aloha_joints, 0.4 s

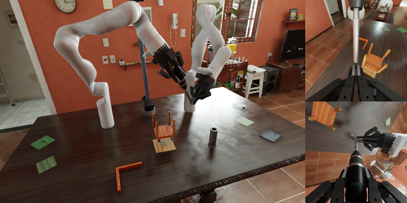R joints -15 40 -90 69 33 71 138, 499 33 455, 14 57 -81, -36 79 50, 36. L joints -31 11 -28 125 -68 47 119, 449 143 292, 33 -72 -61, -91 -42 0, 2. Camera 1140 -254 665, -87 22 -43, 27 96 -5
[-0.548, 0.185, -0.491, 2.188, -1.181, 0.824, 2.082, 0.02, -0.260, 0.700, -1.571, 1.196, 0.568, 1.243, 2.416, 0.42]

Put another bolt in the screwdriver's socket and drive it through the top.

[-0.542, 0.172, -0.491, 2.174, -1.170, 0.832, 2.050, 0.00, -0.262, 0.700, -1.572, 1.195, 0.566, 1.244, 2.416, 0.00]
